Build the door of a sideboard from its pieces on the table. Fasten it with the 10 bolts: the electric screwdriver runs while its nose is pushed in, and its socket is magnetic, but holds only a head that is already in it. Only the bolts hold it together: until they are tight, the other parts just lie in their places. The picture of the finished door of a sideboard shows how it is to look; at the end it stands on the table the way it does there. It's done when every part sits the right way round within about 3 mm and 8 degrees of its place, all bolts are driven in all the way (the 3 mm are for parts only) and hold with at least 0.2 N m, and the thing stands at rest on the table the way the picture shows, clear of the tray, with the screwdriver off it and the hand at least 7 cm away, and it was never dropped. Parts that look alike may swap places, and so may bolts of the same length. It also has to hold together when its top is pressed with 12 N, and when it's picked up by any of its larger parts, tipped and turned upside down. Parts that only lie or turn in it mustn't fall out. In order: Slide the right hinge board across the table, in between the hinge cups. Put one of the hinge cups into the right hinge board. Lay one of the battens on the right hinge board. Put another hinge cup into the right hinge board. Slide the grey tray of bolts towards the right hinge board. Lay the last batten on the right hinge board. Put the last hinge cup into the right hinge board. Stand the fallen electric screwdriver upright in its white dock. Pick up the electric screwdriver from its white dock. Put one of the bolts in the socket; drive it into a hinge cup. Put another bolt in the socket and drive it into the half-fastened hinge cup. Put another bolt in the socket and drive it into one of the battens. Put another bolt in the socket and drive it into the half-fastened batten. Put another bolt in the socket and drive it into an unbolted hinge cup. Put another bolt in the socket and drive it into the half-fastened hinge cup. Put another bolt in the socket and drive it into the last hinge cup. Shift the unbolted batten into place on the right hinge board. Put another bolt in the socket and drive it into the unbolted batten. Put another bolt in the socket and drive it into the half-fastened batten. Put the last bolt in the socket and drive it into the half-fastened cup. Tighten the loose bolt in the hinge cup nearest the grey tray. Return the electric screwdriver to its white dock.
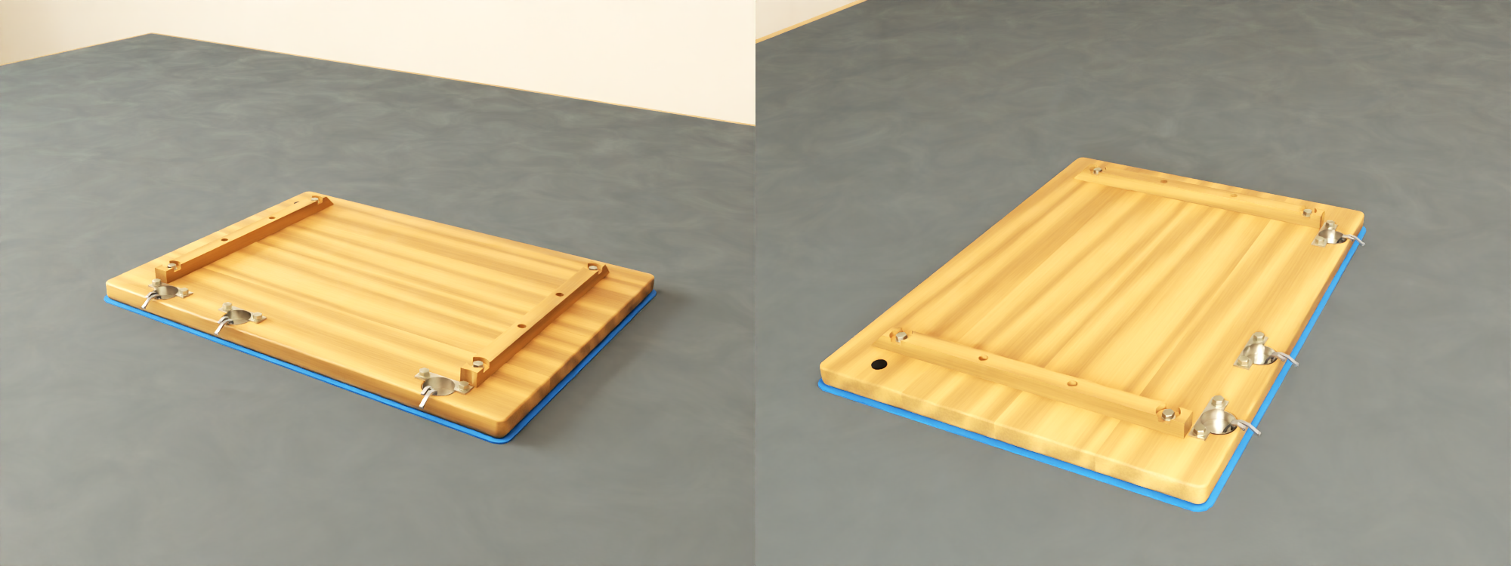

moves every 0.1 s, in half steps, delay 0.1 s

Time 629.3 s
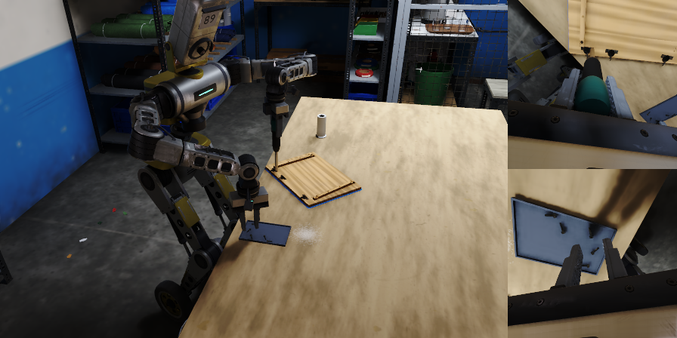C531 R493717522500600500403500475030e426635514 L518681614500600500534500406036e551638676

hold
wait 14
R500502500500500500493
R500506500
R501512498500500500483
R501520498
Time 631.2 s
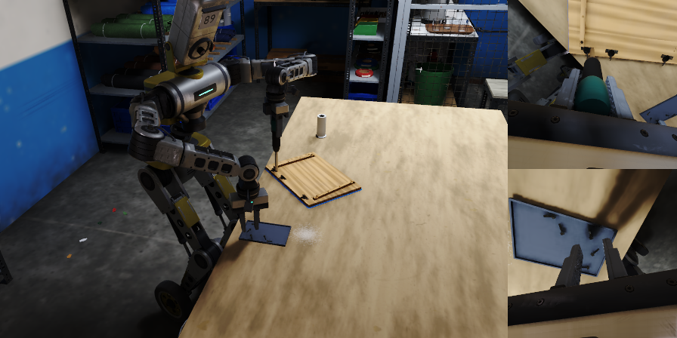C531 R493718522500600500403500476030e426636514 L518681614500600500534500406036e551638676

R500524500
R499520502
R500514500
R500510500
hold
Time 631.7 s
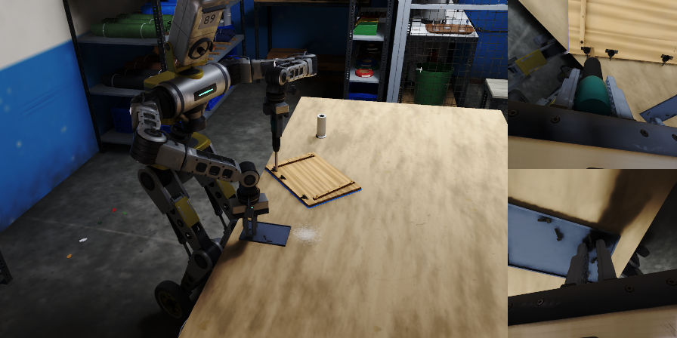C531 R493723522500600500403500476013e428638514 L518681614500600500534500406036e551638676

R500502500
R500502500500500500487
hold
hold
hold
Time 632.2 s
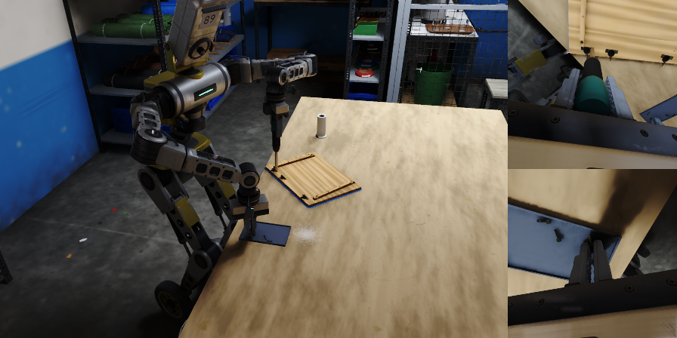C531 R493723522500600500403500476006e428638514 L518681614500600500534500406036e551638676

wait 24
R500498500
R500494500
R503490500500496500500
R504486501500490500500
R506488502500480500500
R506492505500470500500
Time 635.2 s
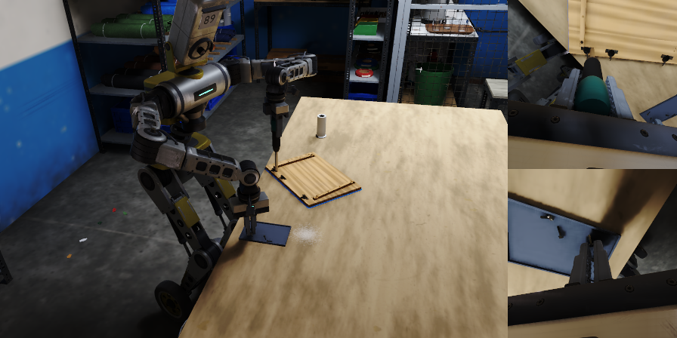C531 R493721523500600500405500468006e428637514 L518681614500600500534500406036e551638676

R506496505500466500500
R506498505500464500500
R506502505500466500500
R506504502500472500500
R504506501500482500500
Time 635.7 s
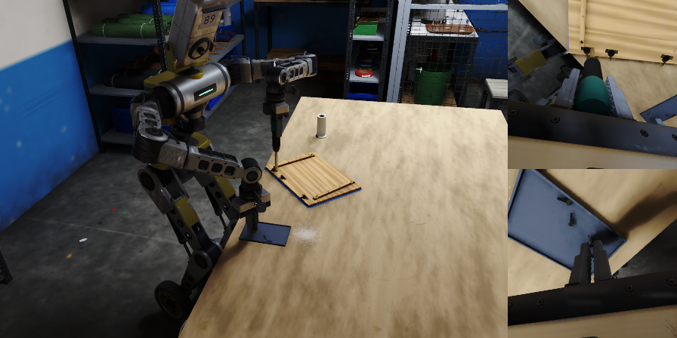C531 R495721524500600500418500442006e429637515 L518681614500600500534500406036e551638676

R502510501500492500500
R502512501
R500510500
R500506500500500500500
R500504500500500500515
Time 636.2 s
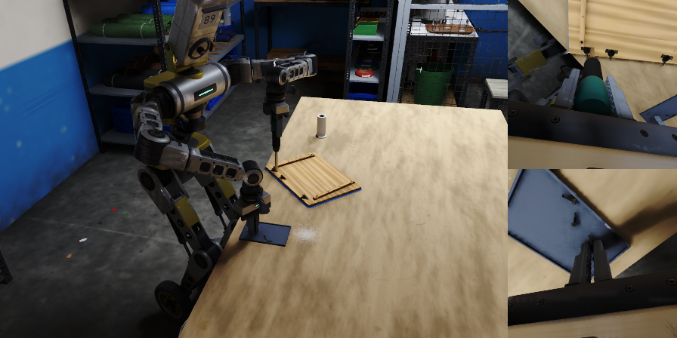C531 R495723524500600500422500437006e430639515 L518681614500600500534500406036e551638676

R500502500500500500508
hold
hold
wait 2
R500498500
R500492500
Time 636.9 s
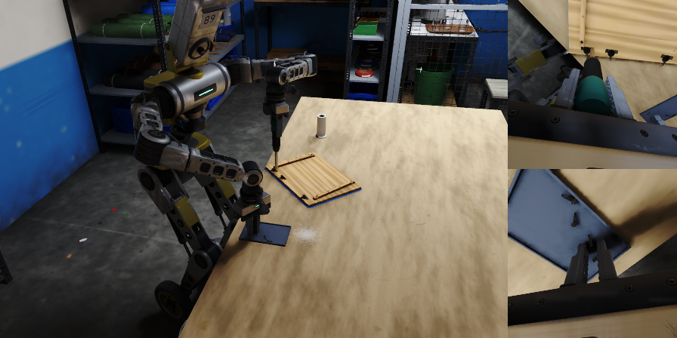C531 R495723524500600500422500437014e430639515 L518681614500600500534500406036e551638676

R501484498500500500509
R505480494
R511478488500500500510
R513480485e506488502
R512488484
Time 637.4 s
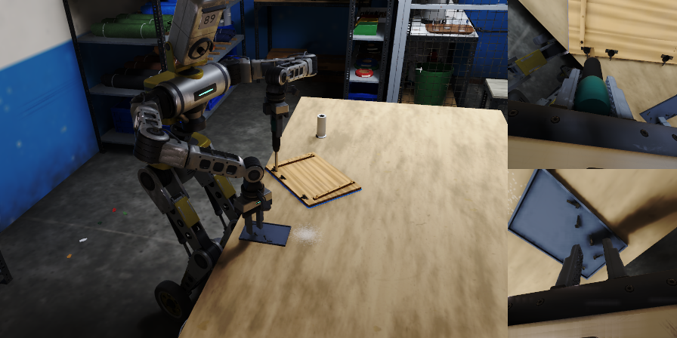C531 R497718523500600500422500437030e429637515 L518681614500600500534500406036e551638676

R508494488
hold
R501500498
hold
hold
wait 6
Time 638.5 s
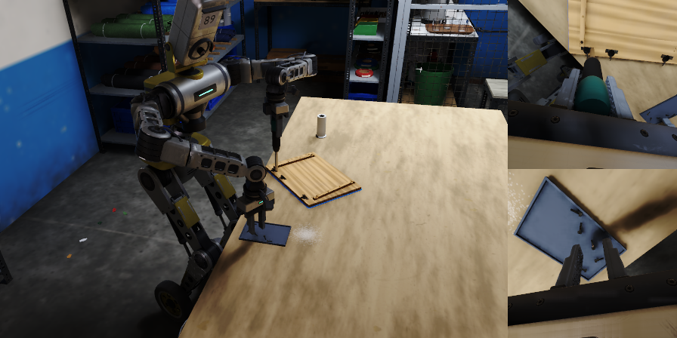C531 R498717521500600500422500437030e431636515 L518681614500600500534500406036e551638676

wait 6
R500502500500500500493
R502506501
R502512501500502500486
R501518498
R501522498501502498500
R500522500
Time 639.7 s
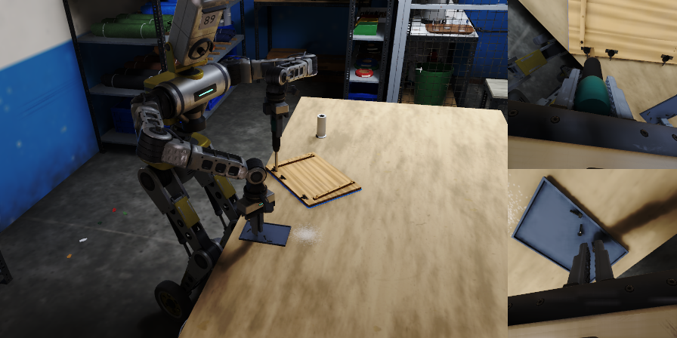C531 R498720521500600500422500438009e431638515 L518681614500600500534500406036e551638676

R500516500500502500500
R500510500
R500506500
hold
R500502500500500500491
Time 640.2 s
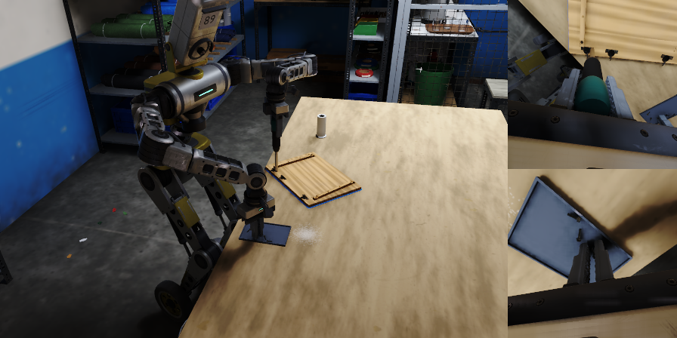C531 R498723521500600500421500439009e432640516 L518681614500600500534500406036e551638676

hold
hold
hold
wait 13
R500498500 L500504500
R500494500
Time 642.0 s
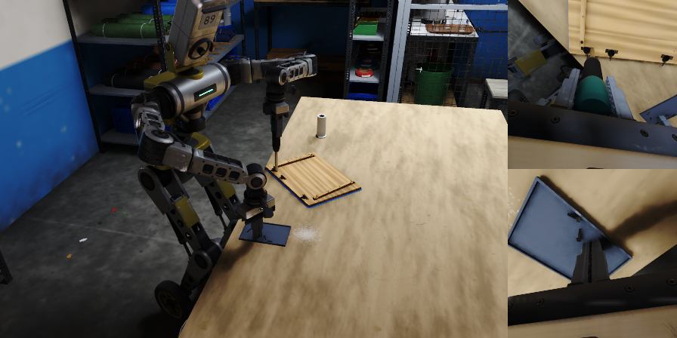C531 R498723521500600500421500439002e432639516 L518681614500600500534500406036e551638676

R503486503503502500500 L500506500
R505480507505506497500 L501508498
R508474515511510494500
R513472525516516490500 L500508500
R518472534522522487500
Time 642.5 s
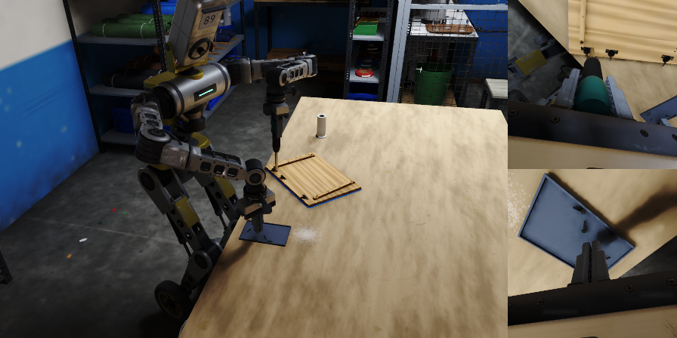C531 R499718523504600506418506444002e430638515 L518681613500600501534501406036e551638676

R523472541527526487500 L500508500
R524474548534532485500e481504497
R526478555539534483500 Le500502503
R528480556542534486500
R528480556543534487500
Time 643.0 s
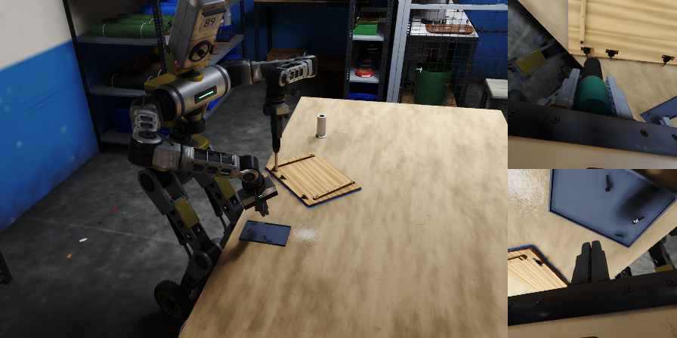C531 R506711538524591535408532479002e424640514 L518682614500600501534501406036e551638676

R528484556545534491500
R528484556546532493500
R528486556548528494500
R528488553549526495500
R526490552551526497500
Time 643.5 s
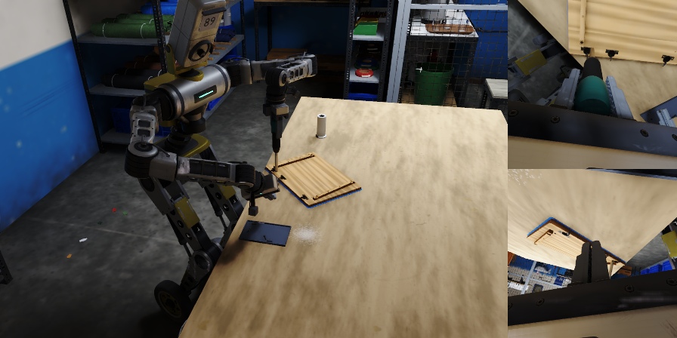C531 R513707552541570559409537518002e421647513 L518682614500600501534501406036e551638676

R526492552551524497500
R526494552552520498500
R526494552552518501500
R524498548550514501500
R521500543546512503500e509552524
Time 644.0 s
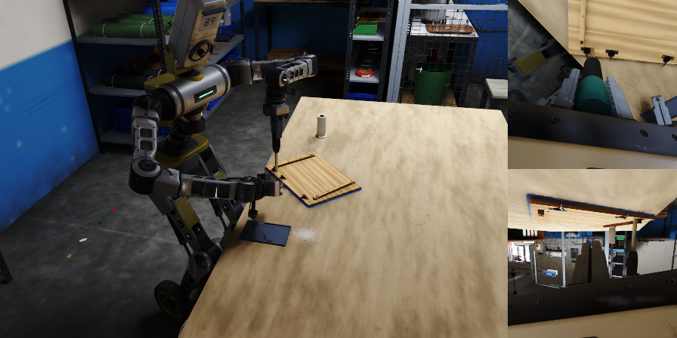C531 R520705566554537576416519551002e421661516 L518682614500600501534501406036e551638676

R515502534538508502500
R512504526528506501500
R508508518520504502500
R506504511513502501500
R503504505507502501500
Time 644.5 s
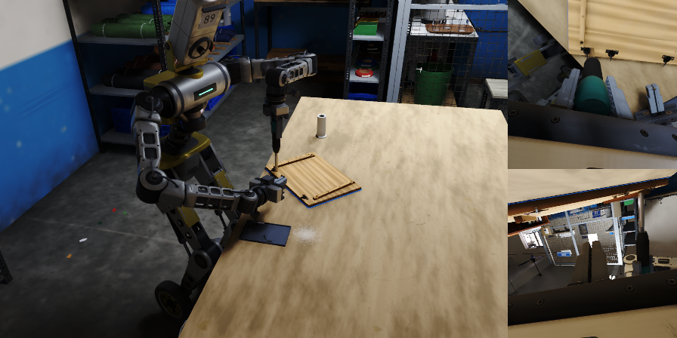C531 R523705574558515580419501559002e423673521 L518682614500600501534501406036e551637677

hold
hold
hold
hold
hold
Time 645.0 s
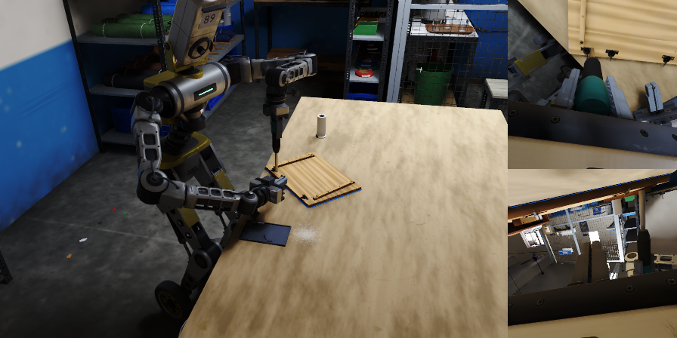C531 R523706575559514580420500559002e423674522 L518682614500600501534501406036e551637677

hold
hold
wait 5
L500502500
L500500500
L500498500
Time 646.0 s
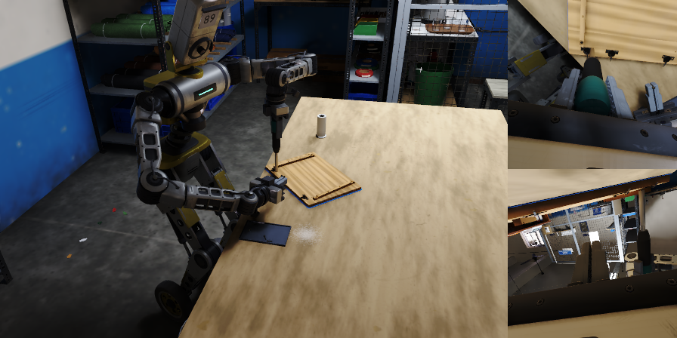C531 R523706574559514580420500559002e423674522 L518682614500600501534501406036e551637677

L500494500
L500486500
R500500500 L500474500
L500466497500504500500
L502464494500508500500
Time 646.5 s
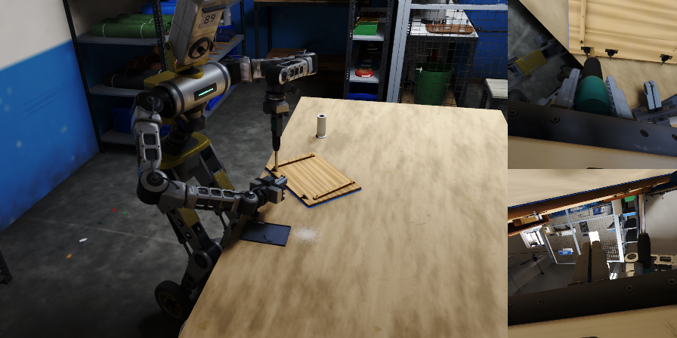C531 R523706574559514580420500559002e423674522 L518679614500600500534500406036e551636677

L504464490500514500500
L505464486500524500500
L507464477500532500500e496474483
L509466471500540500500e493470481
Re503498500 L511472467500548500500e494476476
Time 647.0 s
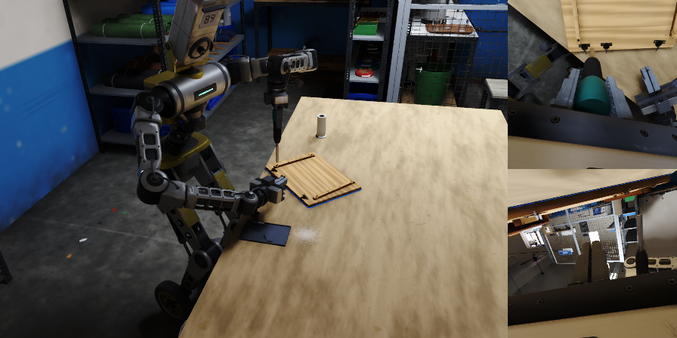C531 R523706575559514580420500559002e423675522 L519670610500600501516501401036e550631673

L513476464497554500500e494472476
L513478461497556500500
L514480459500556500500
L514478459500556500500e488478468
L514478459498558499500e486470474
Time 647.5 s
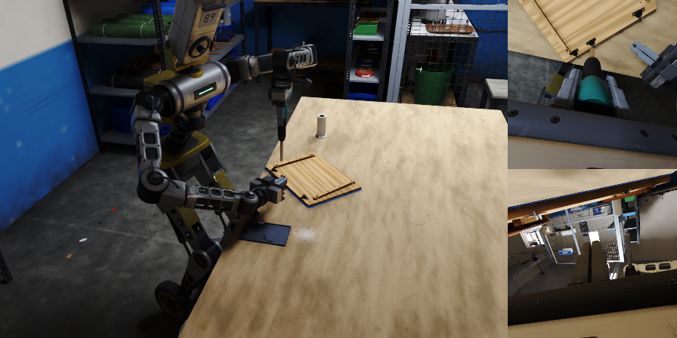C531 R523706575559514580420500559002e423674522 L523663600499600500467500406036e549626665

L513476461498558499500
L513478461500556500500e489488467
L509482460499552502500e485476471
L505486461498546499500
L499490462498538499500
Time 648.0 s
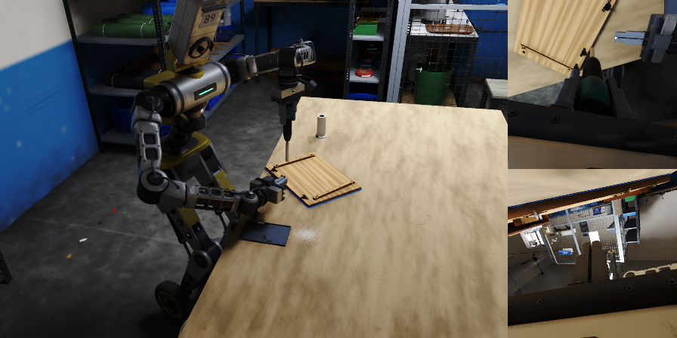C531 R523706574559514580420500559002e423674522 L527658589499600500424500436036e545619657

L493494462500530500500
L489502464500522500500e485496466
L484506467500514500500
L484508473
L484510478
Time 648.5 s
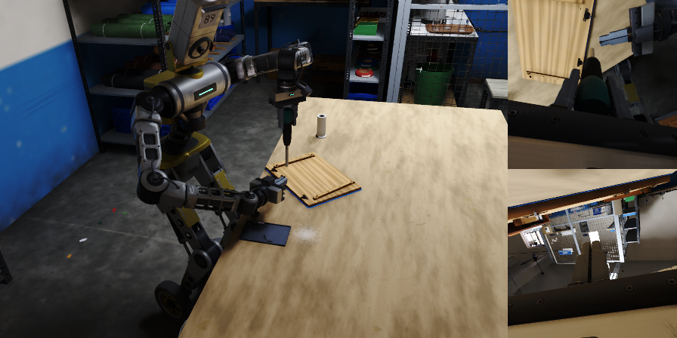C531 R523706574559514580420500559002e423674522 L525658579500600501409500458036e542619647

L489510485
L492508491
hold
L498500499
hold
